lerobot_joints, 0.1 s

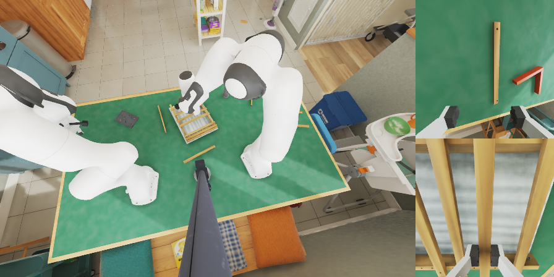R joints 48 24 -7 131 6 25 -70, 461 -15 68, 0 0 -100, 96 27 0, 14. L joints -36 18 -9 131 -10 53 -116, 363 694 102, -38 -13 -91, -90 -17 40, 70. Camera -105 -12 887, 35 -7 -93, -21 -98 0
{"right_j1.pos": 48.3, "right_j2.pos": 24.3, "right_j3.pos": -6.9, "right_j4.pos": 130.9, "right_j5.pos": 6.1, "right_j6.pos": 25.0, "right_j7.pos": -69.6, "right_grip.pos": 18, "left_j1.pos": -35.8, "left_j2.pos": 17.8, "left_j3.pos": -8.7, "left_j4.pos": 131.1, "left_j5.pos": -9.8, "left_j6.pos": 53.2, "left_j7.pos": -115.6, "left_grip.pos": 88}

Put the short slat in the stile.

{"right_j1.pos": 48.3, "right_j2.pos": 24.3, "right_j3.pos": -6.9, "right_j4.pos": 131.0, "right_j5.pos": 6.1, "right_j6.pos": 25.1, "right_j7.pos": -69.6, "right_grip.pos": 0, "left_j1.pos": -35.8, "left_j2.pos": 20.5, "left_j3.pos": -9.6, "left_j4.pos": 131.7, "left_j5.pos": -11.5, "left_j6.pos": 48.4, "left_j7.pos": -113.1, "left_grip.pos": 88}
